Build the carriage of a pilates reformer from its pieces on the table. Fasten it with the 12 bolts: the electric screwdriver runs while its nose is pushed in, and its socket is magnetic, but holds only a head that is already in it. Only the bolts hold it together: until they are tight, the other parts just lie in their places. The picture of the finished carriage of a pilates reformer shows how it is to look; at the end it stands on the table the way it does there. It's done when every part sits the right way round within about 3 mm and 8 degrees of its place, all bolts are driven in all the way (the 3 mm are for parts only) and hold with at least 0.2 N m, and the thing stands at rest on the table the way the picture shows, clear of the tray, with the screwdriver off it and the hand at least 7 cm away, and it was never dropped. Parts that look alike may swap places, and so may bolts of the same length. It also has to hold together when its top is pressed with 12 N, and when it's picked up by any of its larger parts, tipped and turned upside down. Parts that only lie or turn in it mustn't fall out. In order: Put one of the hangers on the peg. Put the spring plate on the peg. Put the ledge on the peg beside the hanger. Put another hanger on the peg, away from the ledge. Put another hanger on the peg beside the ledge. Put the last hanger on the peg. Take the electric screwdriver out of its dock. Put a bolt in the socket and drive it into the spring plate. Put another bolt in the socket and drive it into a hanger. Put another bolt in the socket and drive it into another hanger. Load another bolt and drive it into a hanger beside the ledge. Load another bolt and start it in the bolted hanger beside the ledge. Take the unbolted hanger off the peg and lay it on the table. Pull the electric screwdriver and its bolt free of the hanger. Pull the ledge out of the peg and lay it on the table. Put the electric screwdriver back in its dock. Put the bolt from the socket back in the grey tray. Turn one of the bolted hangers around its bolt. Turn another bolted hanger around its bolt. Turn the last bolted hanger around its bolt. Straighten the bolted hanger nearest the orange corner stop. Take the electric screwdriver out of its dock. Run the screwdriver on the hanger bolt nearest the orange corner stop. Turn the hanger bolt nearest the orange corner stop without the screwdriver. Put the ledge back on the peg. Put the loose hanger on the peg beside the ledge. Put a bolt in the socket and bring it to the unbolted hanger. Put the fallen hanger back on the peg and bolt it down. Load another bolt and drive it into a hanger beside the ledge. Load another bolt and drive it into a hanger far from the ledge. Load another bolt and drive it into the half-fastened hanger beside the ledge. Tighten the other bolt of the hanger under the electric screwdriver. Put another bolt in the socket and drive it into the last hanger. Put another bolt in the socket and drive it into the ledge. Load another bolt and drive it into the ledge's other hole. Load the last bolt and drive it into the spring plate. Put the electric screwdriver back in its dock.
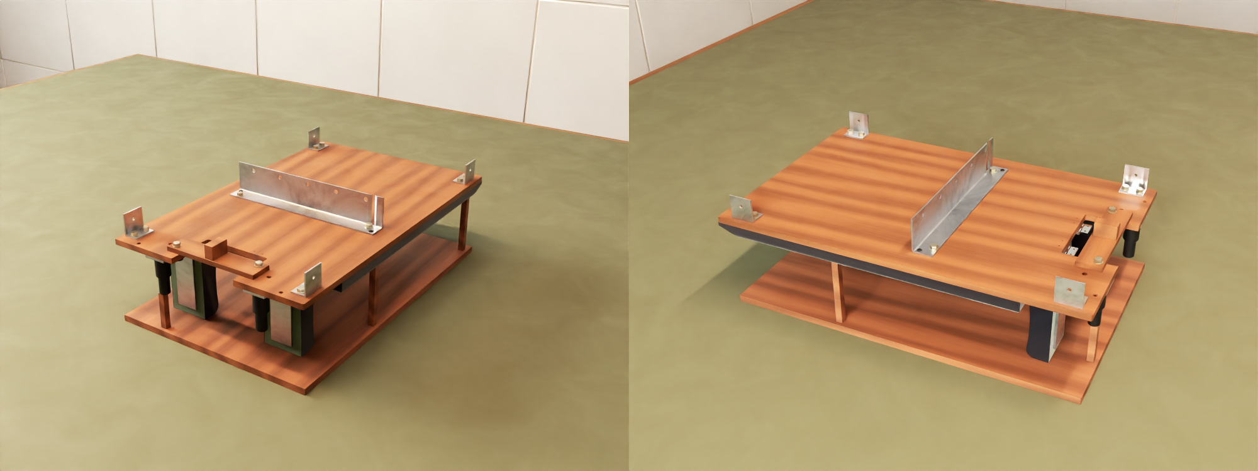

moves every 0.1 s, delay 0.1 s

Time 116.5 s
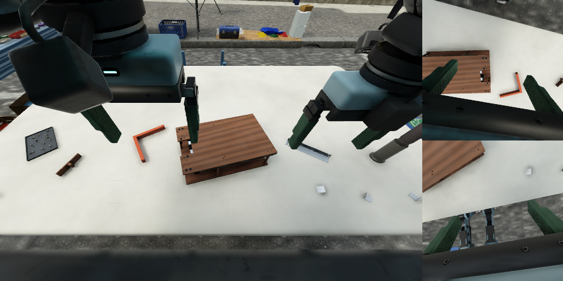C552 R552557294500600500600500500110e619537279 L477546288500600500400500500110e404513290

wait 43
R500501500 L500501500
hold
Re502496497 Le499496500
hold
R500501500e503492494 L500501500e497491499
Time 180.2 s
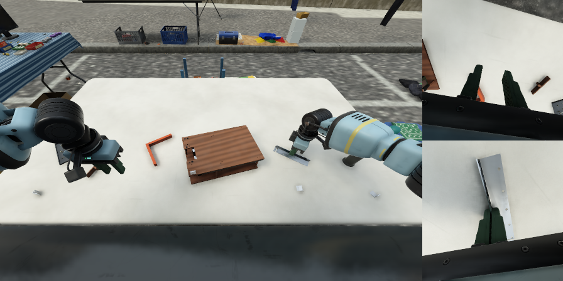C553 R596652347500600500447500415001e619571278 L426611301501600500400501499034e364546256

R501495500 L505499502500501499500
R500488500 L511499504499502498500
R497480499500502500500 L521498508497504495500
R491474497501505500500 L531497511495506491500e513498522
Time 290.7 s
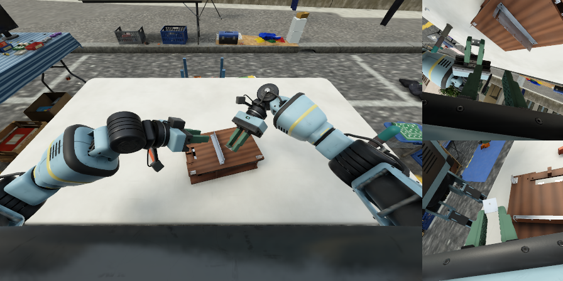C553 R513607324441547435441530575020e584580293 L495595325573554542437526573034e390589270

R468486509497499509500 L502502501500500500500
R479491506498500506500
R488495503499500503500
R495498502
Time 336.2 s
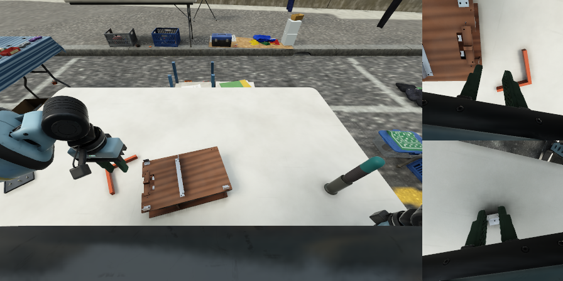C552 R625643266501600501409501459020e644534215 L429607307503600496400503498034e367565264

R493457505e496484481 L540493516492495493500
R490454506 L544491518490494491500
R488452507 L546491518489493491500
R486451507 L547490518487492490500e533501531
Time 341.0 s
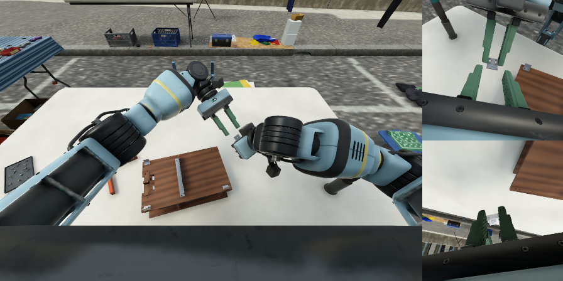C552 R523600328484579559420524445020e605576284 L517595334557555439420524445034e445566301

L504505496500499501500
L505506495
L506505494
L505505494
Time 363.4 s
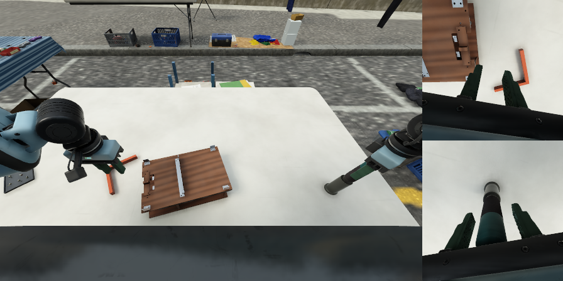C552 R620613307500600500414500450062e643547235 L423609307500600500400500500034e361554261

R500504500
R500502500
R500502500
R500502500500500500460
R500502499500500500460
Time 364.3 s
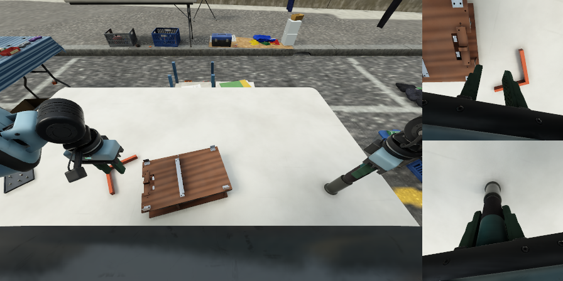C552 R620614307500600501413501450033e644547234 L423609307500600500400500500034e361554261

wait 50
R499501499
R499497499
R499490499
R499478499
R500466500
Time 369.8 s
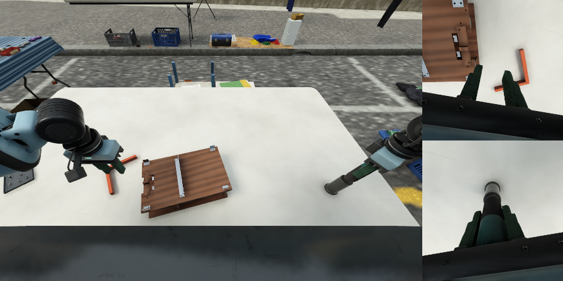C552 R619610306500600500414500450033e643546234 L423608306500600500400500500034e361554261

R500458500
R500453500
R500453501
R500455501
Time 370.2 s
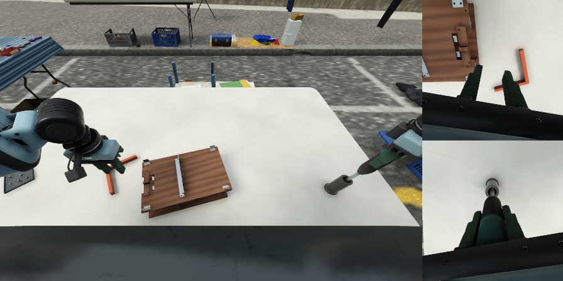C552 R620589307500600500413500450033e644544234 L423608307500600500400500500034e361554261

R500462500
R500471500
R500482500
R500490500
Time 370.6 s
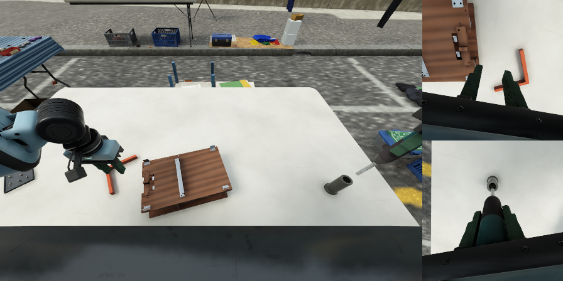C552 R620579307500600500413500450033e643544236 L423609307500600500400500500034e361554261

R500495500
R500497500
hold
hold
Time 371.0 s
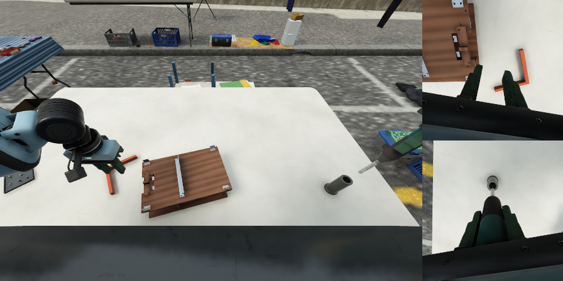C552 R620577307500600500413500450033e643544236 L423608307500600500400500500034e361554261

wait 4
B500502500
B499505500
R499498500 B498508500
B498511500
B497514500
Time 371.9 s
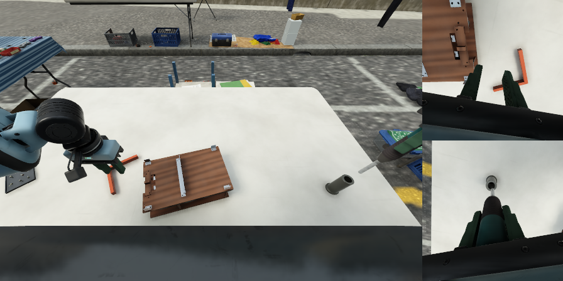C552 R618577306500600500413500450033e641544236 L422608306500600500400500500034e359554260

B497517500
B496520500
B496523500
B496525500
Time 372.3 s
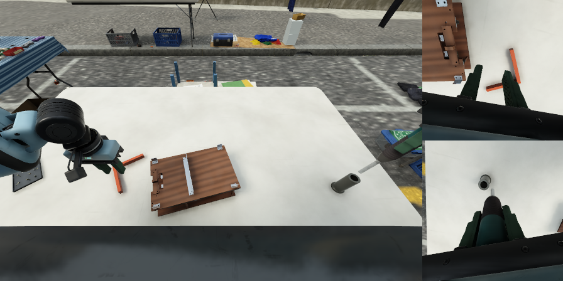C552 R619578303500600500413500451033e640544232 L422609305500600500400500501034e358554259

B495527500
B494529500
B494532500
B494534500
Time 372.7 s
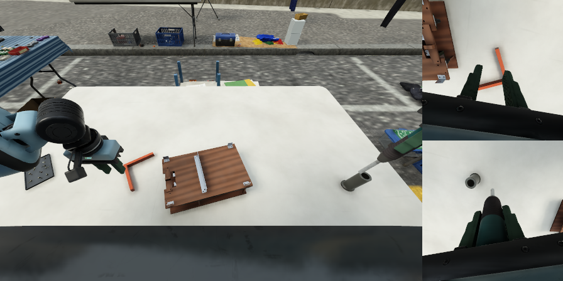C552 R613583306500600500414500449033e637550236 L416614304500600500400500499034e355560257

B494535500
B493536500
B493537500
B493538500
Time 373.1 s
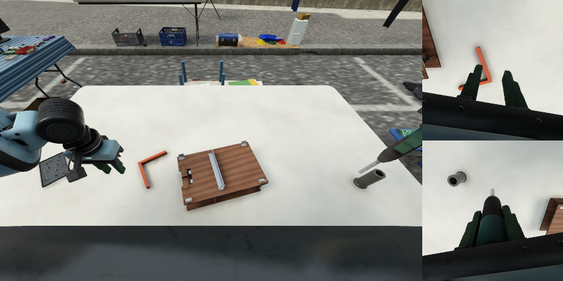C552 R618578306500600500413500450033e640545235 L422610305500600500400500500034e357555259

B493540500
B492540500
B492540500
B493540500
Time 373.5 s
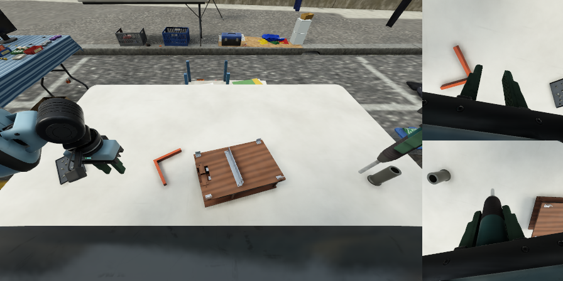C552 R614576304500600500414500449033e638543234 L417607303500600500400500500034e355552256

B493539500
B493539500
B493538500
B493537500
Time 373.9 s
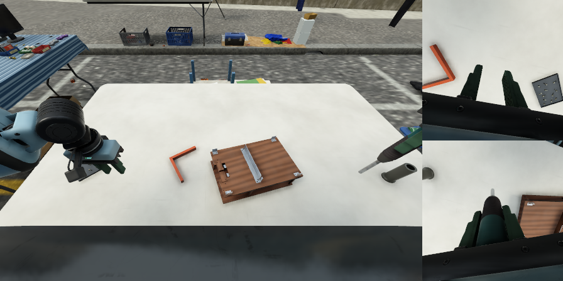C552 R615579304500600500414500449033e639545234 L418610302500600500400500500034e356555256

B493536500
B493535500
B494533500
B494531500
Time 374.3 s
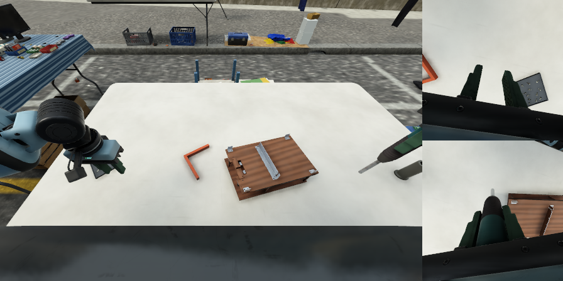C552 R618578306500600500414500449033e643545236 L422609304500600500400500500034e360554258

B495529500
B495527500
B495525500
B496522500
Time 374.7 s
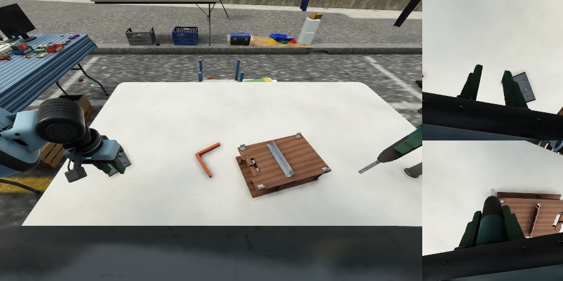C552 R619574302500600500414500450033e641541232 L422605301500600500400500500034e359550255

B497519500
B497516500
B497514500
B498511500
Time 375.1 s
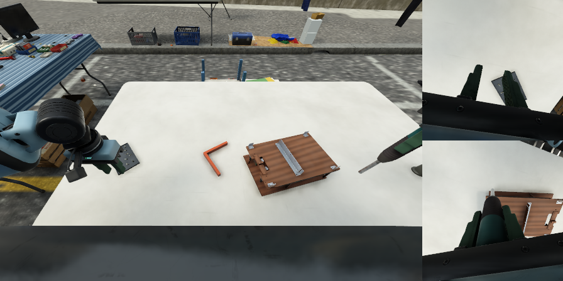C552 R618576308500600500414500450033e641542238 L421607308500600500400500500034e358552261

B499508500
hold
hold
hold
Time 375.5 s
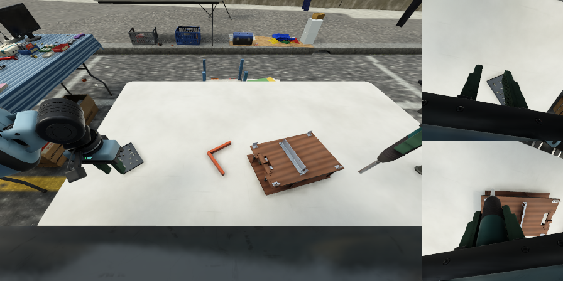C551 R625577304500600500413500450033e649543234 L428608305501600500400501501034e366553259

hold
hold
hold
hold
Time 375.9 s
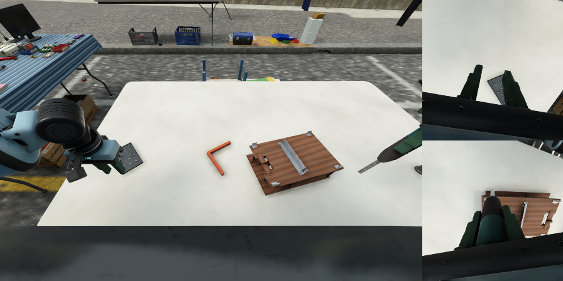C551 R625577304500600500413500450033e648543234 L428608304500600500400500501034e366553259

hold
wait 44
L500500500500500500475
L498501504500501500500
L496503509500503500500
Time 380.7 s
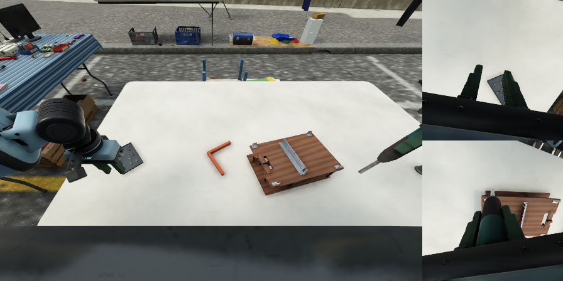C551 R625577304500600500413500450033e648543234 L428608306500600500400500502012e366553259

L493506516500508500500
L489509523500514500500
L486512530500520500500
L484514535501525500500
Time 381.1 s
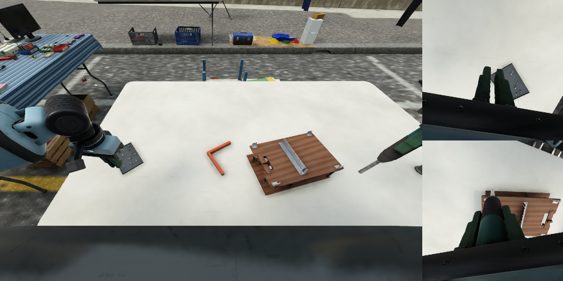C551 R625577304500600500413500450033e648543234 L424612315500600499402501521008e368554262

L483514538501529500500
L483513538500531500500
L483514538500530500500
L483516538501528500500e513503518
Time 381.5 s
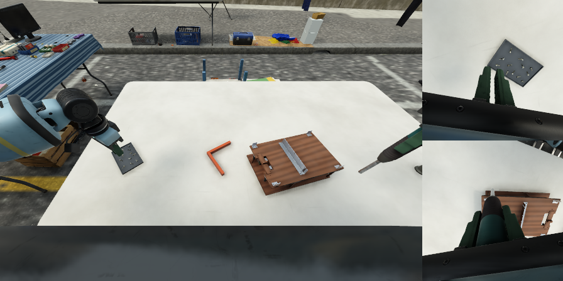C551 R625577304500600500413500450033e648543234 L417617331501600499420501560008e372557268

L485518533501522501500
L488518526501515501500
L493515515501508500500
L497511505
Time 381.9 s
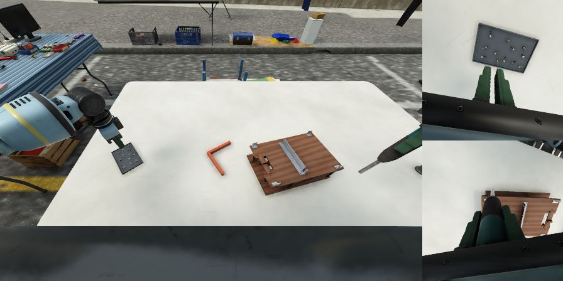C551 R625577304500600500413500450033e648543234 L412625342501600499437501578008e377559274

L500506501
L500503500
L500501500
hold
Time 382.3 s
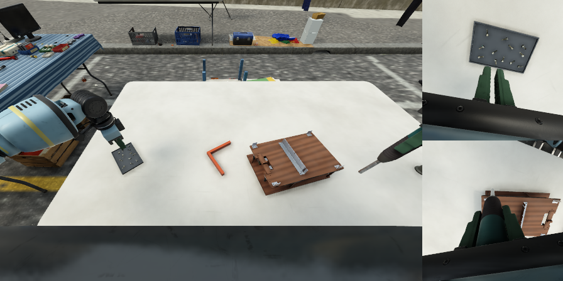C551 R625577304500600500413500450033e648543234 L412627342500600500437501578008e377560274

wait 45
L500501500500501500500
L498502499500504500500
L496504498500508500500
L494506497500514500500
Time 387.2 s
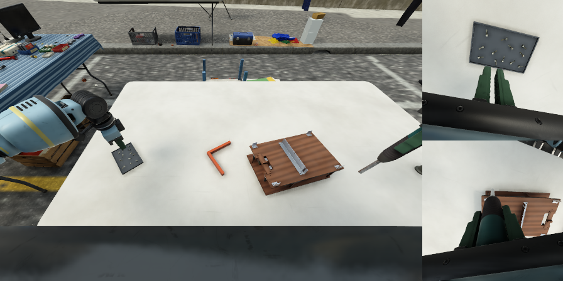C551 R625577304500600500413500450033e648543234 L411628342500600500442501581008e377560273

L492508496500521500500
L491509496500528500500
L490510496500533500500
L490510495500535500500
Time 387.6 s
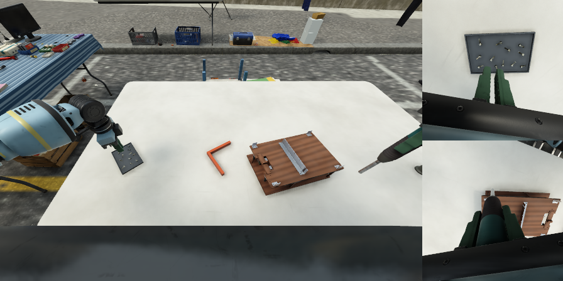C551 R625577304500600500413500450033e648543234 L408631341500600499471501596008e376561272

L491511495500536500500e496498496
L493512496501536500500
L493513497501533500500
L493517497500525500500
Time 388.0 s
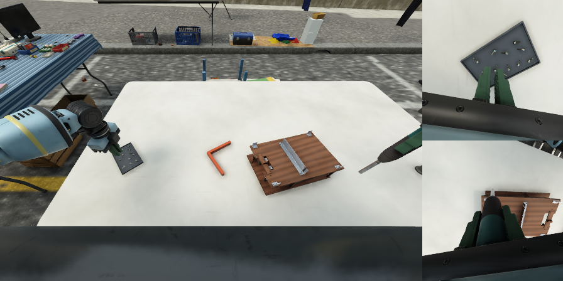C551 R625576304500600500413500450033e648543234 L404636339500600500529500596008e375561270

L495518498500516500500
L498514499
L499509500500502500500
L499505500
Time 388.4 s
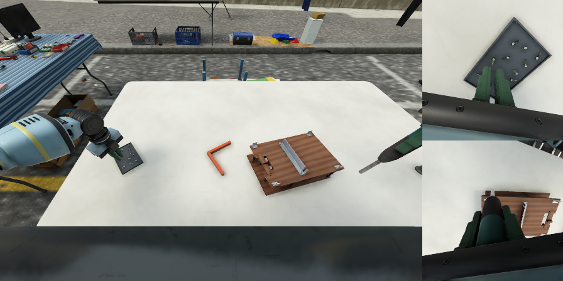C551 R625576304500600500413500450033e648543233 L403642338500600500542500591008e375563270

L500503500
hold
hold
hold
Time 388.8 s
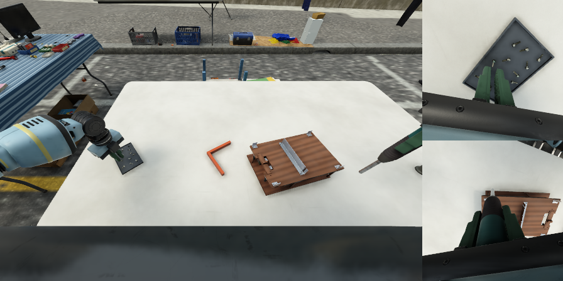C551 R625576304500600500413500450033e648543233 L403643338500600500542500591008e375564270

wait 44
L500501500
L500502499
L500504499500499500500
L500505500
L501506500500498500500
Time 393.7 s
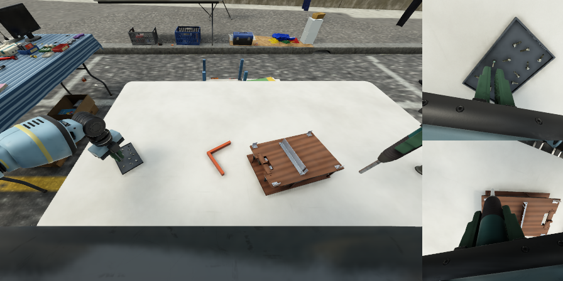C551 R625576304500600500413500450033e648543233 L403645338500600500541500591008e376564270

L501506499
L500506499
L499505500
L500505500
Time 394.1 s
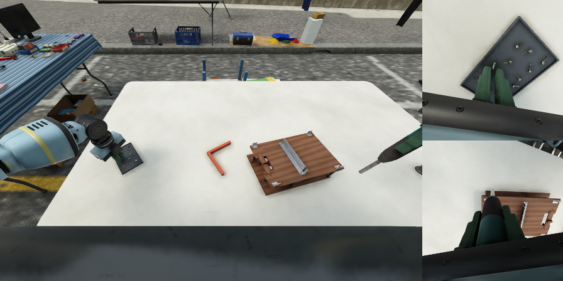C551 R625576304500600500413500450033e648543233 L403647338500600500540500592008e376565270

L500504500
L500503500
L500502500
L500502500
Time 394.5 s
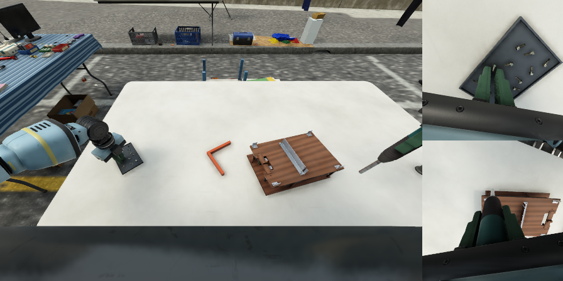C551 R625576304500600500413500450033e648543233 L403648338500600500540500592008e377566270

hold
L500501500
L500502500
hold
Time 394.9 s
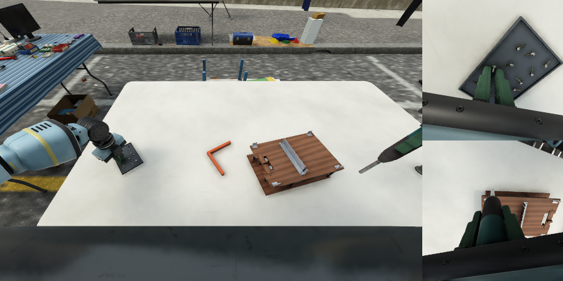C551 R625576304500600500413500450033e648543233 L403649338500600500540500592008e377566270

hold
L500502500
hold
L500500500
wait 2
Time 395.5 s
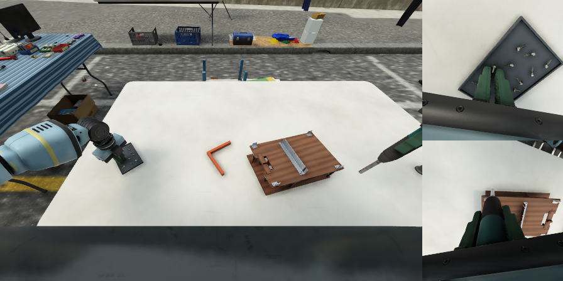C551 R625576304500600500413500450033e648543234 L403649338500600500540500592008e377567271

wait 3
L500500500500500500497
hold
hold
L499500500500499500497
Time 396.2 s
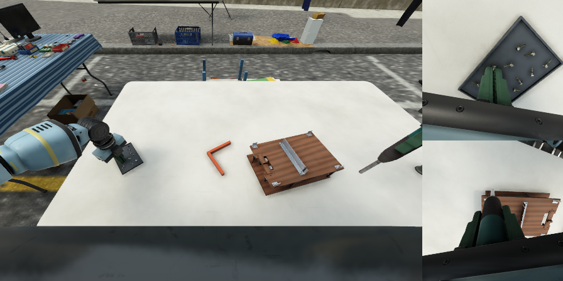C551 R625576304500600500413500450033e648543233 L403649338500600500540500592002e377567270

hold
L500500499500500500500
L500500499500500500505
hold
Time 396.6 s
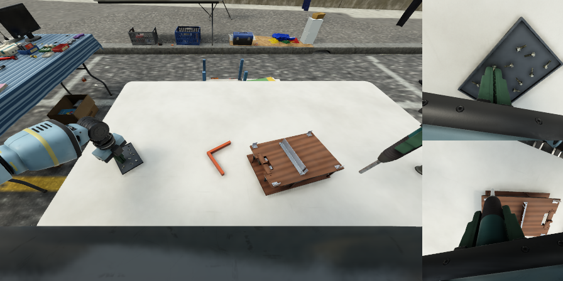C551 R625576304500600500413500450033e648543233 L403649338500600500539500592002e377567270

hold
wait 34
R498499500 L500499500
R494499500500499500500 L500495500
R488499501500498500500 L502489500500499500500
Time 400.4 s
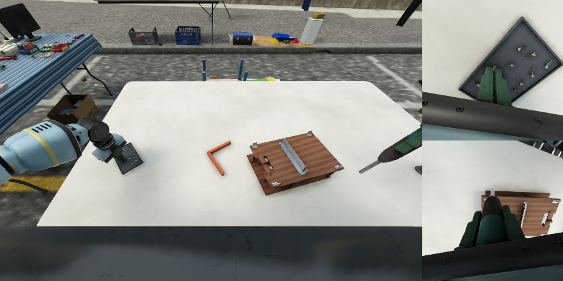C551 R624576304500600500413500450033e648543234 L403648338500600500539500592002e377566270

R478498502500496500500 L508484498499495498500
R469498503500493500500 L516482496497489495500
R459499504500490500500 L525484494494480492500
R453500505500488500500 L531489493491474491500
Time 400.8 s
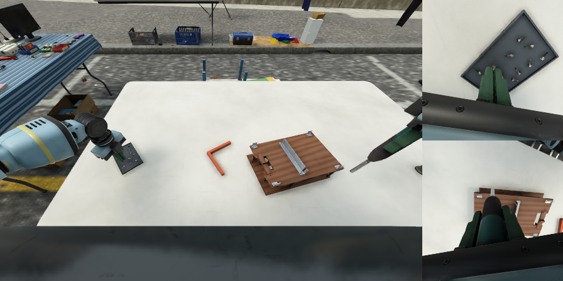C551 R614576305500600500418500443033e646546241 L408642337505600497528501596002e376565270

R449500505500485500500 L534493492489471490500
R449499505500484500500e486505535 L533494493487470490500
R449499505500483501500e485495534 L532494493485469491500
R450499505500482501500e484489533 L530495493484469492500
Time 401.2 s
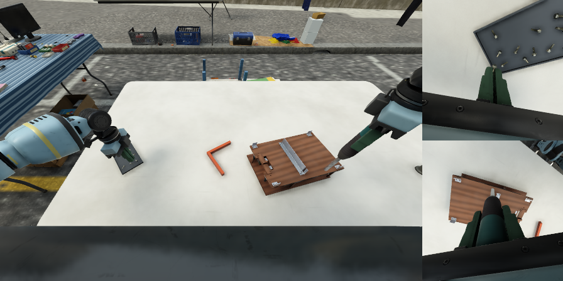C551 R589576307500600501435500424033e641548256 L424638333525596485481521596002e379567273

R450500504500481500500e482486534 L529496492483470493500
R449498504501480500500e479485535 L527494494482470493500
R450498504500480500500e476486535 L527495494480471494500
R450499504500480500500e472488534 L526494494478472495500e509504507
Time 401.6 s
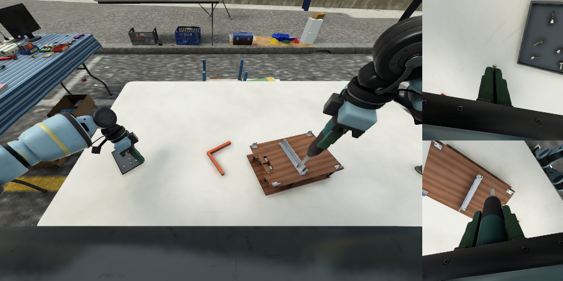C551 R568577310500600501460501409033e631543272 L436636330543587474446547570002e382570275

R450499504500479500500e470486533 L526494494476473496500
R451499504500479501500 L526494495476474496500
R450500504500480501500 L526495494474475497500
R450499504500480500500e460497529 L525492495473476498500
